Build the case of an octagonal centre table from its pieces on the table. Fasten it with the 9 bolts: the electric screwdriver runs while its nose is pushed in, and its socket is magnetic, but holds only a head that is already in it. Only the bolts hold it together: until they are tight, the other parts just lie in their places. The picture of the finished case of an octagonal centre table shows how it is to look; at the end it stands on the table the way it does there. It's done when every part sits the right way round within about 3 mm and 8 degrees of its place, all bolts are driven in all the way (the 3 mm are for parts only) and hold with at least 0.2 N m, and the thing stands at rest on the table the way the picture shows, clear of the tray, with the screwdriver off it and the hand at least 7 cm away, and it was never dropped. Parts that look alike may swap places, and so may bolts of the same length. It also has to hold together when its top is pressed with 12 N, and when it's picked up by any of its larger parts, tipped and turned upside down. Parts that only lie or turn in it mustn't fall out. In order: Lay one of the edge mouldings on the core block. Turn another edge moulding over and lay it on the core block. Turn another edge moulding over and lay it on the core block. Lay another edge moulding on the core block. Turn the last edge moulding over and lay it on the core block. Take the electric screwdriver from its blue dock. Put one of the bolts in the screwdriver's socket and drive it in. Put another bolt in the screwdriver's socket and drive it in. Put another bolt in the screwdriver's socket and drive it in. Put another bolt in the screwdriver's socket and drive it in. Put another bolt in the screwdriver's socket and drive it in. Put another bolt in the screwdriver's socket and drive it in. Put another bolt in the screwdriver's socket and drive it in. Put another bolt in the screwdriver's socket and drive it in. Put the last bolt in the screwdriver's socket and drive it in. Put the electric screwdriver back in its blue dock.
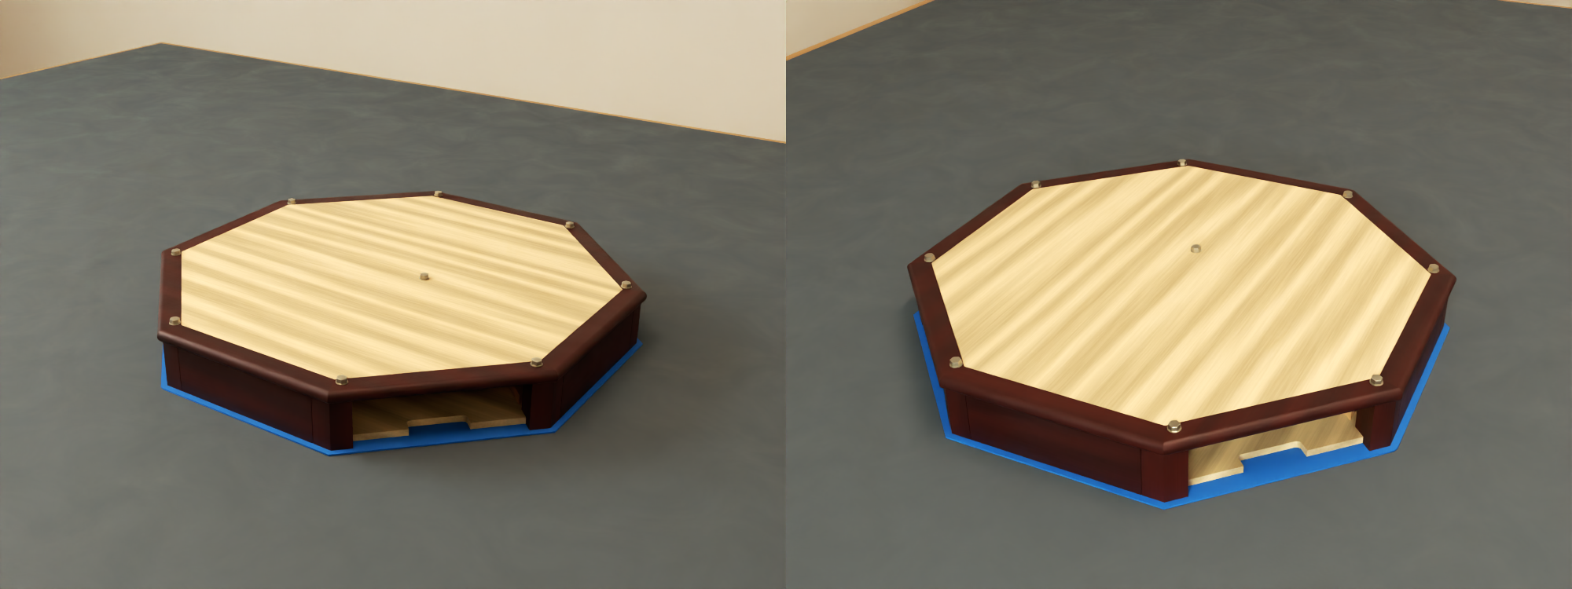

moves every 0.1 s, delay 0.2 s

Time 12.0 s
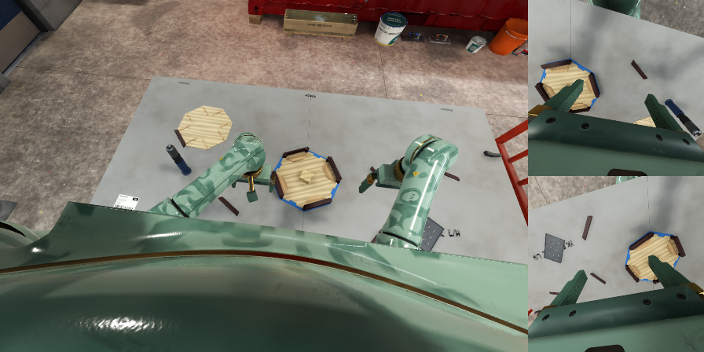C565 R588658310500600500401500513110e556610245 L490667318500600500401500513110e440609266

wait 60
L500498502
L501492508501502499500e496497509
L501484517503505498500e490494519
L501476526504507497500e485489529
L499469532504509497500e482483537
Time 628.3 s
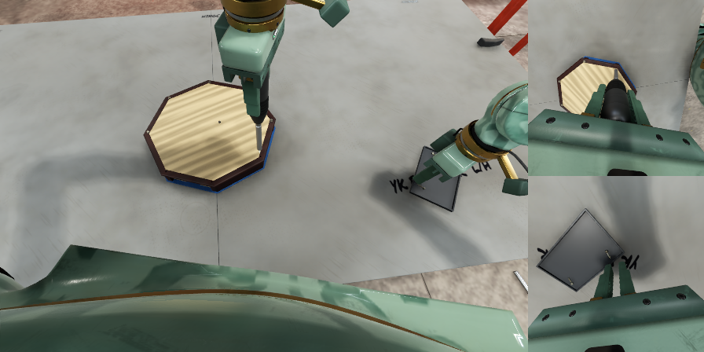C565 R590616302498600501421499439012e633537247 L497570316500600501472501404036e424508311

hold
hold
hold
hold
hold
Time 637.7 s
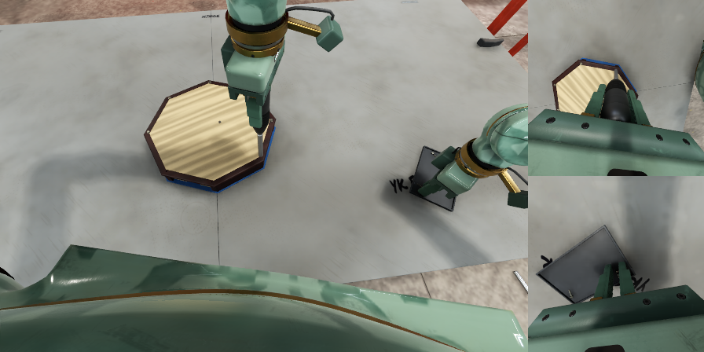C565 R594622299499600501425500434012e634539244 L497577315500600501472501404036e425512312

hold
hold
hold
hold
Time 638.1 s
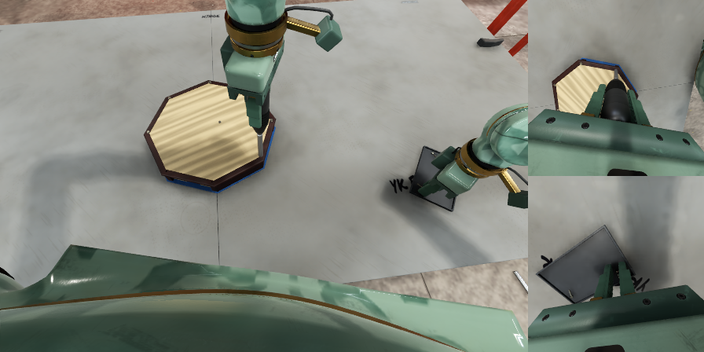C565 R594622299499600501425500434012e634539244 L497577315500600501472501404036e425512312

hold
hold
hold
hold
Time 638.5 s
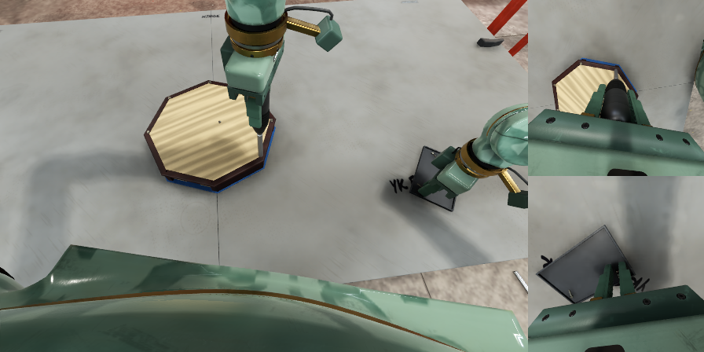C565 R594622299499600501425500434012e634539244 L497577315500600501472501404036e425512312

L500502500
R500501500500500500488
hold
hold
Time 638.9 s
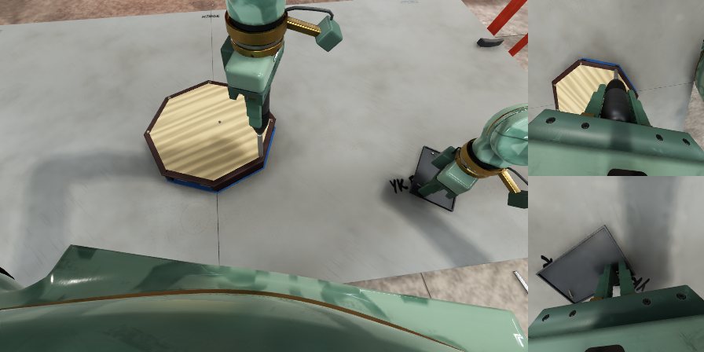C565 R594622299500600501425500434011e634539244 L497577315500600500472500404036e425512313

hold
L500502500
hold
L500503500
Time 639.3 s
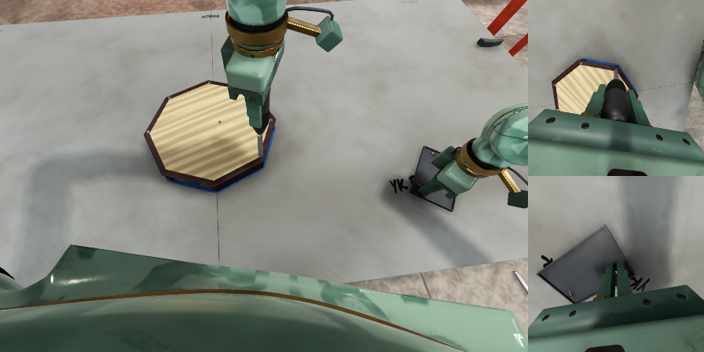C565 R595622299500600500425500434006e634539244 L497577315500600500472500404036e425512313

R500500499
R500498499
R502494499
R503493499
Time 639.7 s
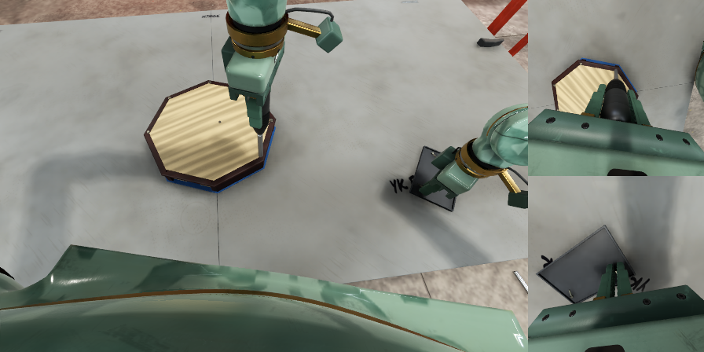C565 R594622298500600500425500434006e634539244 L497577315500600500472500404036e426512313

R504497498 L499503500500500500500
R504501498
R503504499
R501505499 L500503499
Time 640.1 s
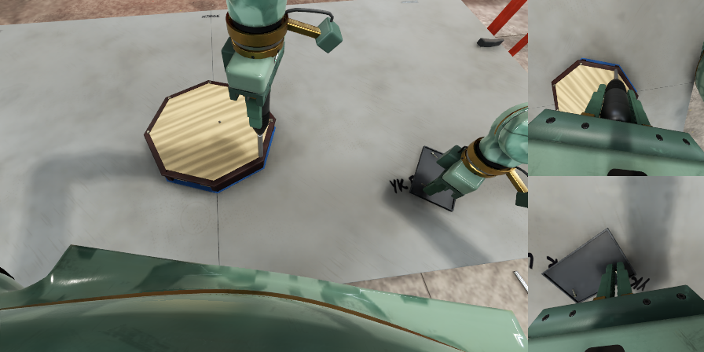C565 R596621298499600501425500434006e635539242 L497578316500600500472500404036e425513313

R500504500
R500502500500500500514
R500501500500500500506
L500503500
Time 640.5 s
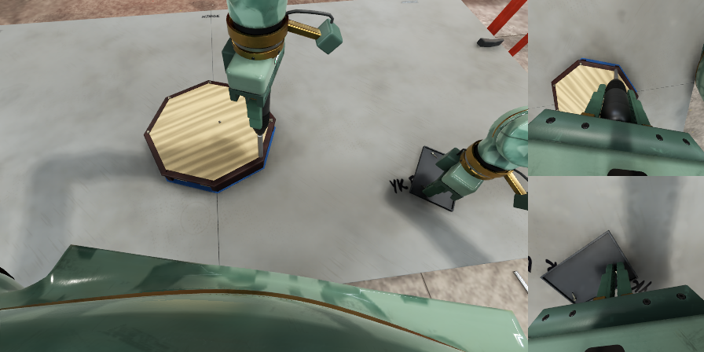C565 R596622298500600500425500434006e635539242 L497578315500600501472501404036e426513313

hold
hold
hold
R500500500 L499503500
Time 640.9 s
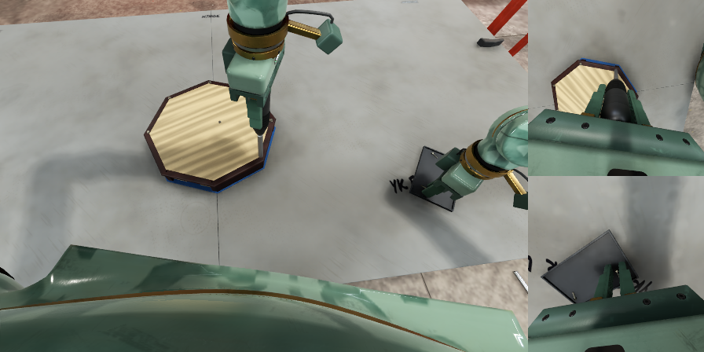C565 R596622298500600501425500434012e635539242 L498578316500600500472500404036e426513313

R499498501
R497497503
R494498506 L500503499
R492499508
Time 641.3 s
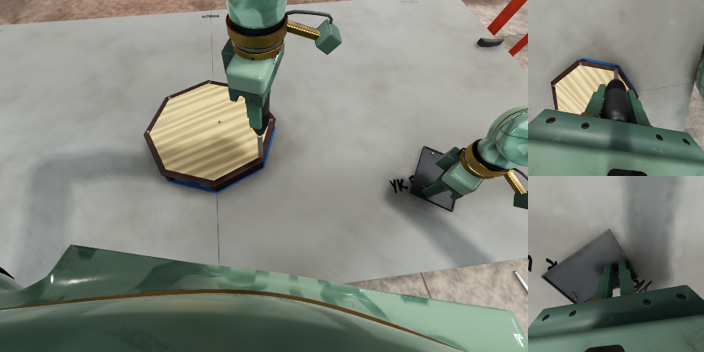C565 R596622298500600500425500434012e635539243 L497578316500600500472500404036e425513313

R493501507
R496501504 L499503500
R498502502
hold
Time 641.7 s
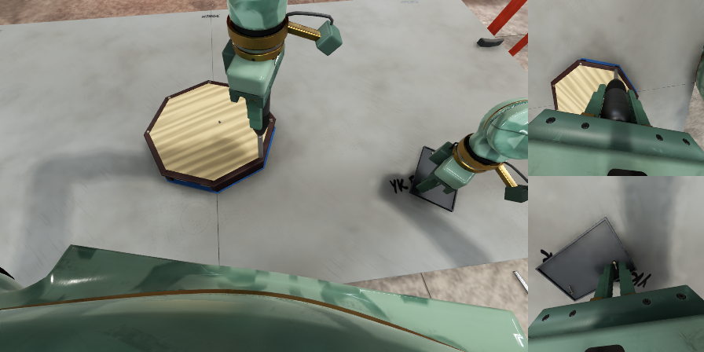C565 R593622301500600500425500434012e634539246 L498578315500600500472500404036e426513313

R500501500 L500504499
R500501500500500500488
hold
hold
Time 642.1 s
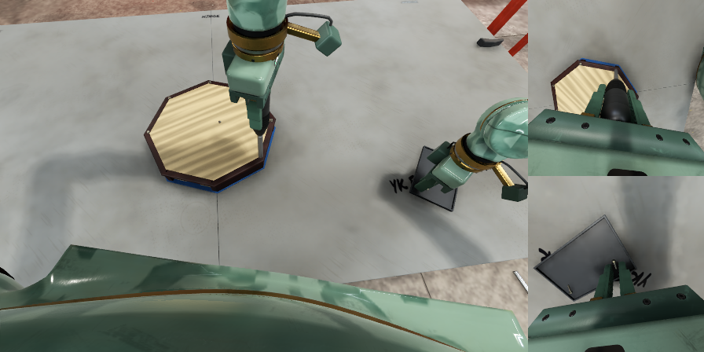C565 R593622301500600500425500434007e633540247 L498579315500600501472501404036e426513313

hold
hold
hold
hold
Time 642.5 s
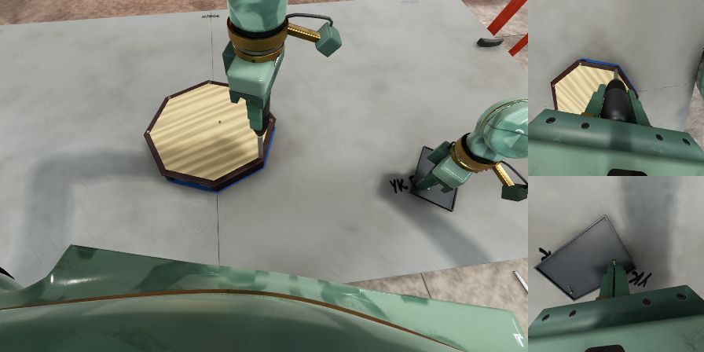C565 R593622301500600500425500434001e633540247 L498579315500600501472500404036e426513313

L499503500
R500498499
R501492499
R500485500500502501500
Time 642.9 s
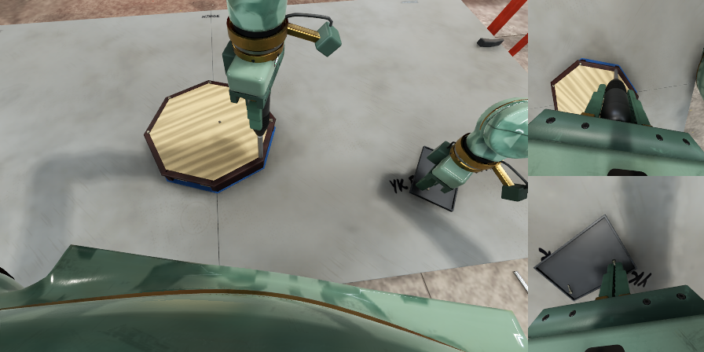C565 R593622301500600500425500434002e633539247 L497579316500600500472500404036e425513313

R495482501500507502500
R490482503500515505500
R484485505499527509500
R478487507498537513500
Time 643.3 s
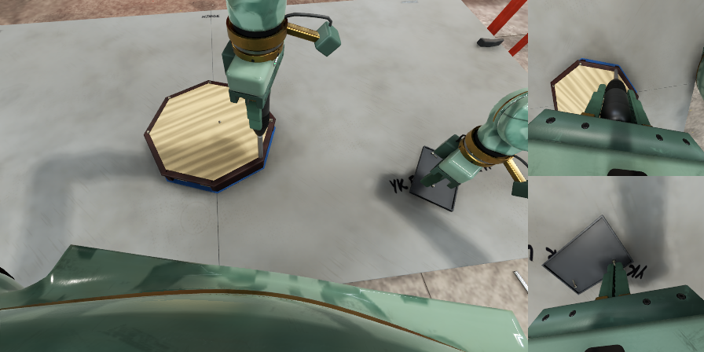C565 R591615302496600501418497443002e634537245 L497579316500600500472500404036e425513313

R475488508496541515500e500495502
R475488508494541515500
R476488508492540515500
R477489507491538515500
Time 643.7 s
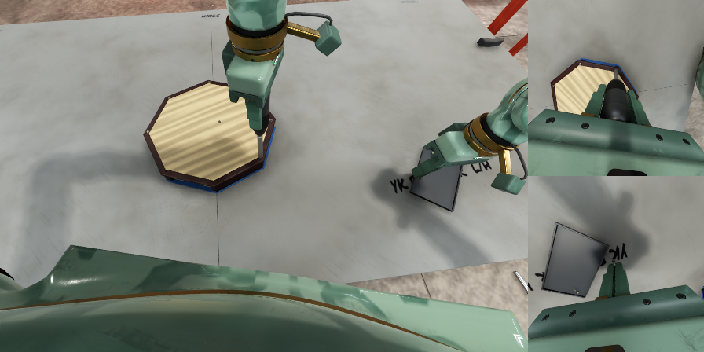C565 R581609304477597503403477497002e634535246 L497578315500600500472500404036e425513313

R477489507488538516500
R476488508486539516500
R475488508484538517500
R475487508482537517500
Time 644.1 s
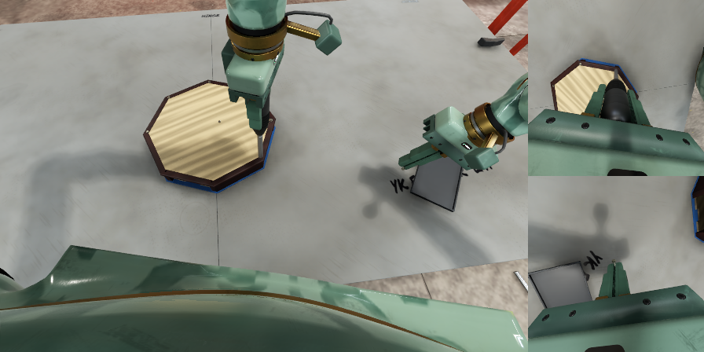C565 R571605308458591505425462554002e634535247 L497578315500600500472500404036e425513313

R476487508480536517500e498497505
R476487508478535517500
R477487507477532517500
R479489506478529516500
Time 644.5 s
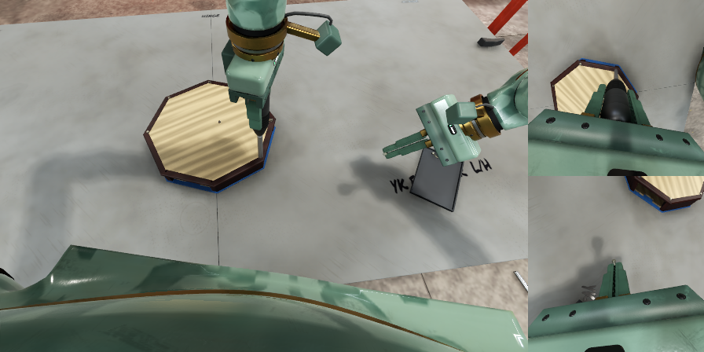C565 R560600311440580507475473593002e633535249 L497578316500600500472500404036e425513313

R484491505482522513500
R488493503487515509500
R494496502493508505500
hold
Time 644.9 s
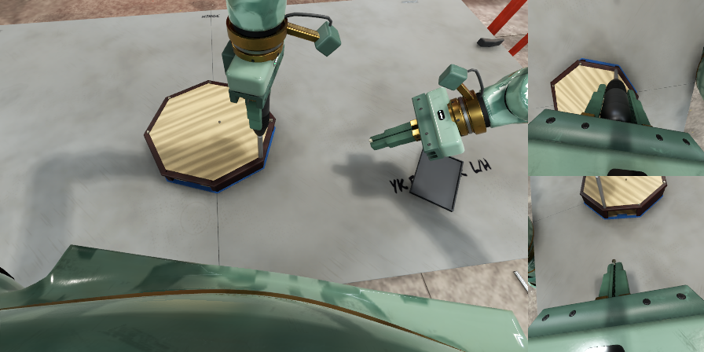C565 R553596313428569509511498599002e632535251 L497579315500600500472500404036e425513313

hold
hold
hold
hold
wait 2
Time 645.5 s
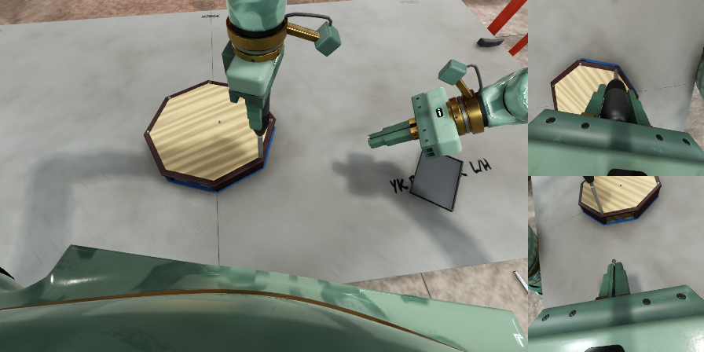C565 R553595314428568509513501599002e632536251 L497579315500600500472500404036e425513313

hold
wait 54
L500501500
L500500500
L500498499
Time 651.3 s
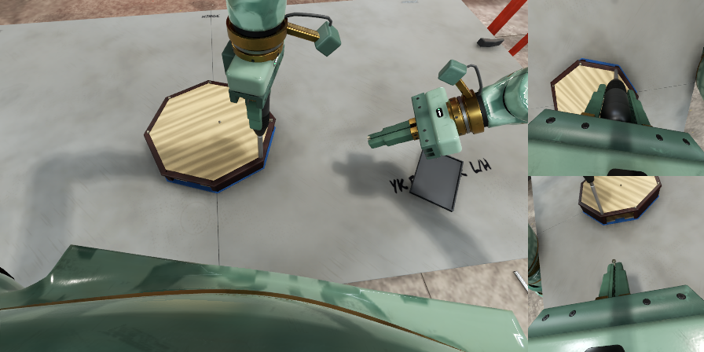C565 R553595314428568509513501599002e632536251 L497578315500600500472500404036e426513313

L500495499
L500490499
L502484500500501498500
L505480501500502494500
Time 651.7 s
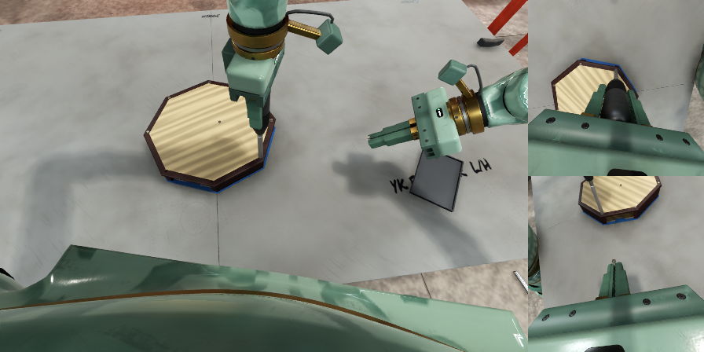C565 R553595313428568509513501599002e632535251 L497577315500600500472500404036e426512312

L511480503499503489500
R499500500 L517481505498505484500
R496501501 L521483505498506481500
R490504502 L522485505499506480500
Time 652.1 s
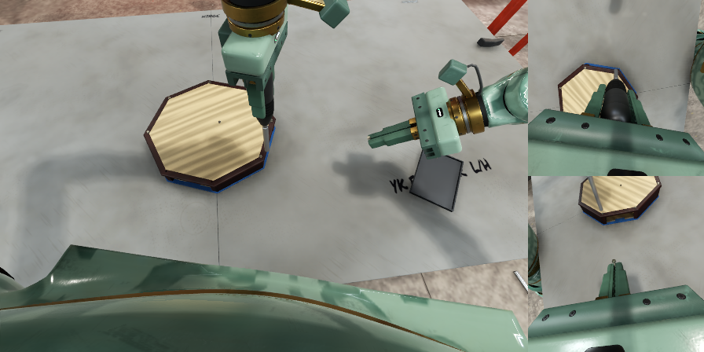C565 R553595314428568509513501599002e632536251 L501569316512599499468503405036e422512312

R484506503501500499500 L522487505499506480500
R479506505 L522488505500506480500
R480502505e492498517 L520490504500505482500
R485497503 L517493503500504485500
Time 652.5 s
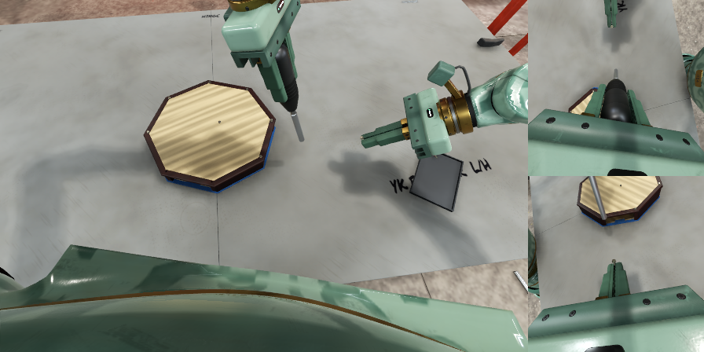C565 R548597315428569510513500599002e630536256 L511564319539592495462511408036e417520312

R492495500500499500500 L512495502500503489500
R496495500 L506497500
R497496500 L502498499500500498500
L501499499
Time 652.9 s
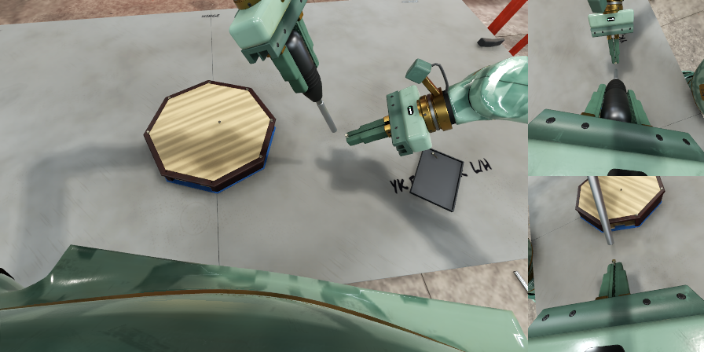C565 R542597316428569509512500599002e628535260 L517561320556583493460519410036e416526313

hold
hold
hold
hold
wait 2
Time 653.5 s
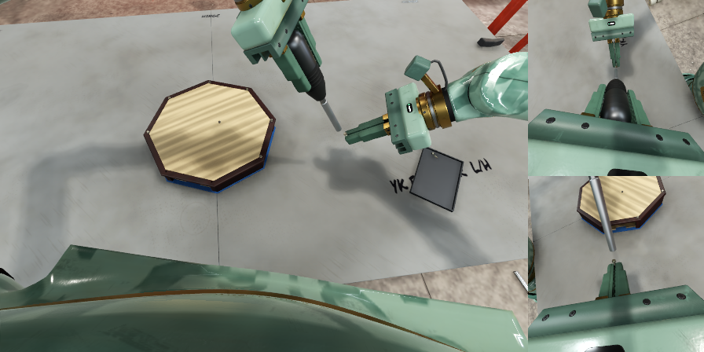C565 R542596316428569509512500599002e628535260 L517561320556582493460519410036e416526313

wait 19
R498499500
R494498501500501501500
R492497502
R493497501500500501500
R495496501500500501500
hold
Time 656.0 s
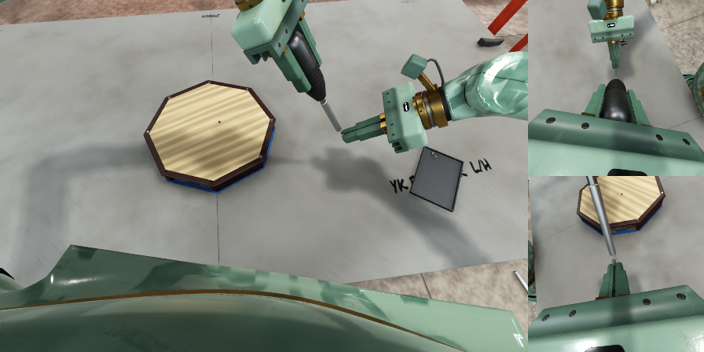C565 R540596317428568509513500599002e627535261 L517561320556583493460519410036e416526313

R499498499
R499498499
R499498500
R498497500
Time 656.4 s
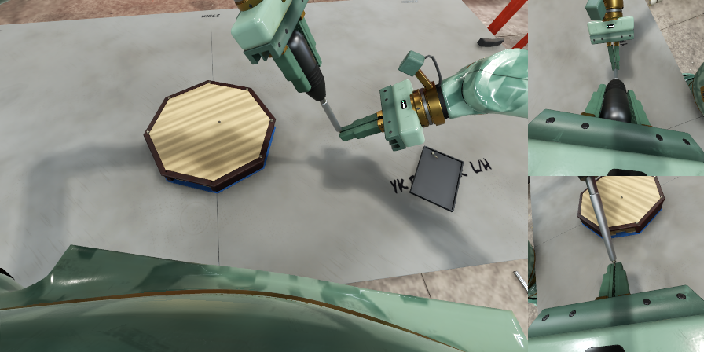C565 R538594317427568509513500599002e627534262 L517561320556582493460519410036e416526313

R499497499
R500497499
R501497499
hold
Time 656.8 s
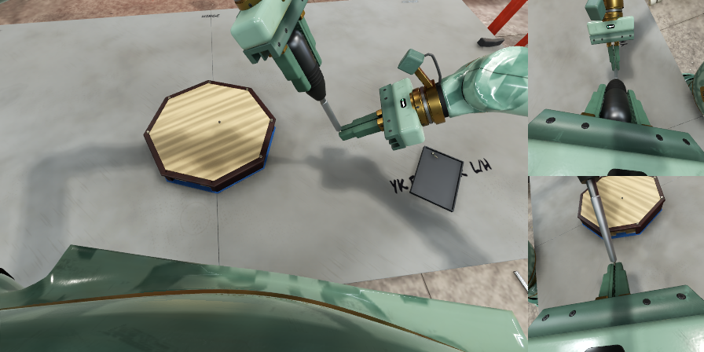C565 R538594317427568509513500599002e627534262 L517561320556582493460519410036e415526313

hold
R499499499500500501500
R499500500
hold
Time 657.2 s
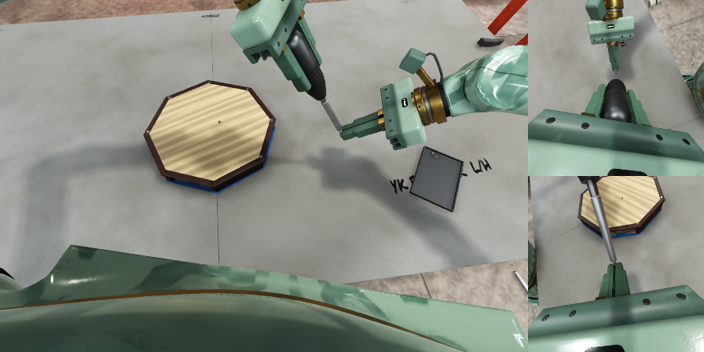C565 R538594317427568509513501599002e627534262 L517561320557582492460519410036e415527313

hold
hold
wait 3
L500499499498497500500
L500500499494492501500
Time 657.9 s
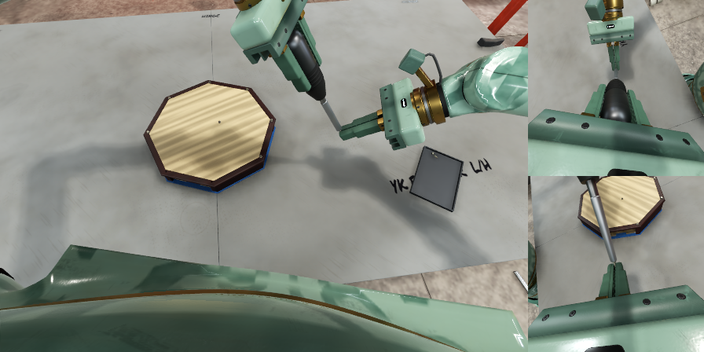C565 R538594317427567509513501599002e627534262 L517561320556582493460519410036e415526313

L500500499489485502500
L500500499485478502500
R499498499 L500499499483474503500
L500499500481473503500
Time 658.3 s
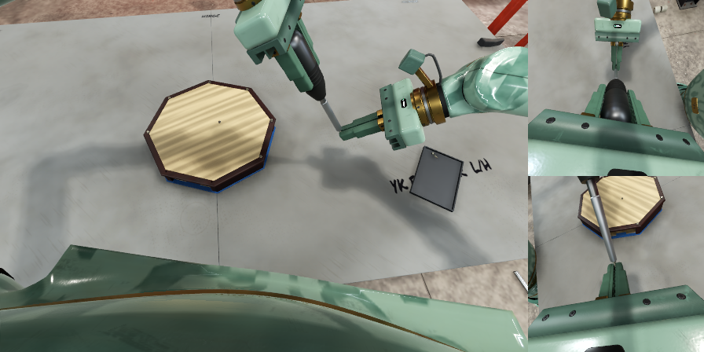C565 R538594317427568509513501599002e627534262 L517561320557582493480505402036e415527313

L501500500481473503500
L501500500481473502500
L500500499482472502500
L500500499481472502500
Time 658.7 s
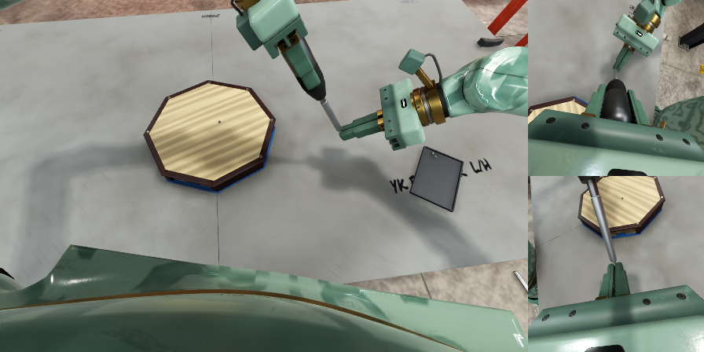C565 R538594317427568509513501599002e627534262 L517561321556582492520477405036e416528313

L500499500481473503500
L500499500485478502500
L500499499495492501500
L500499499504505499500
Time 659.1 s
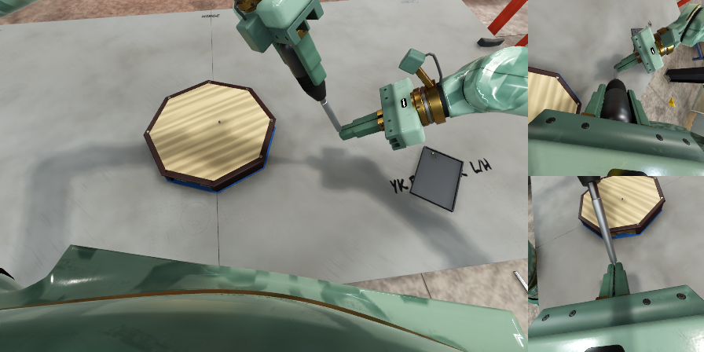C565 R538594317427567509513501599002e627534262 L517561321556582492554456429036e416529313

L500499499508512499500
L500499499508511499500
L500499499505506499500
hold
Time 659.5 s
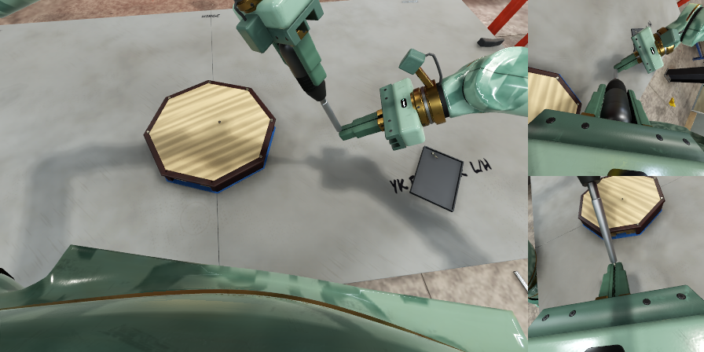C565 R538594317427567509513501599002e627534262 L517561321556582492545461420036e416529313

hold
hold
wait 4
R500499499500500500514
R500500499500500500510
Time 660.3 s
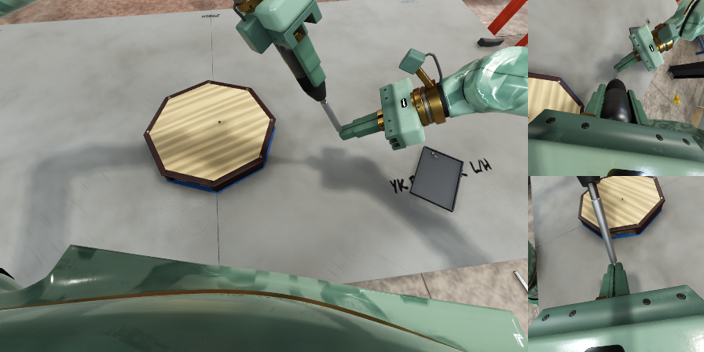C565 R538594317427567509513501599001e627534262 L517561321556582492544462418036e416529313

hold
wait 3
R501498499
R505494499501499500500
R510490498502498499503 L499498499
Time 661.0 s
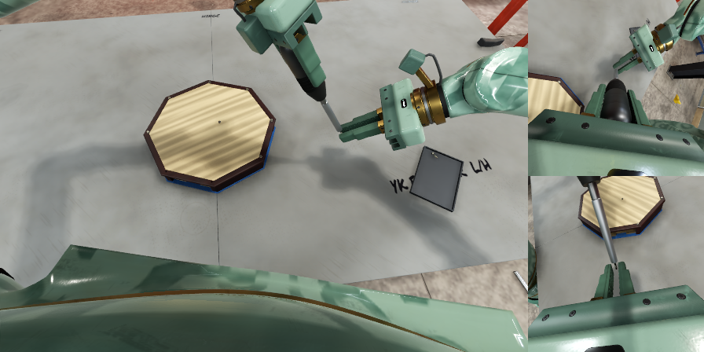C565 R538594317427567509513501599011e627534262 L517562321556582492544462418036e416529313

R515490498507493497500 L494498497500500502500
R518493499514486495495 L487498494501500505500
R519500499521478493500 L478499490501500508500
R519505499527472490500 L470499486501500510500
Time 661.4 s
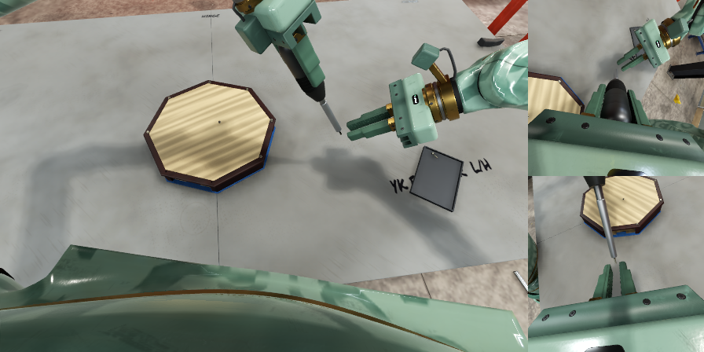C565 R543590317428569509506493600014e629534258 L516561320555583492545463418036e415528312

R518507500529468489500e502503496 L464500483502500512500
R518508500529466489500 L463501482502501513500
R518508500528464489500 L463501482502501513500e485481490
R518508500528464489500e501504497 L464502483501500513500
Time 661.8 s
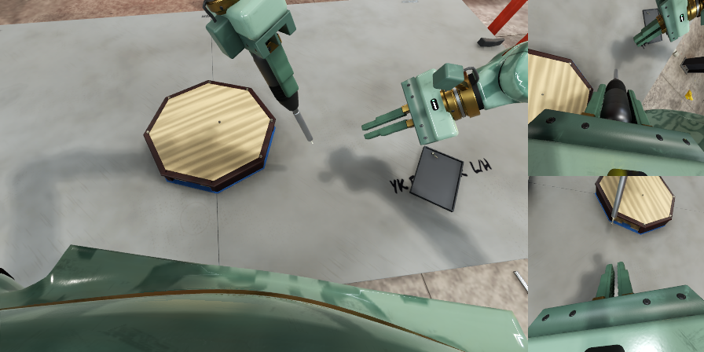C565 R551593317434575508462458582008e630535255 L503562314541591495549473417036e408521309

R519508501527463490500 L463503483501500514500
R519507501526463490500 L463503483502500513500
R519509500525462490500 L464505483502500513500
R518507501524462490500 L465505484502500513500
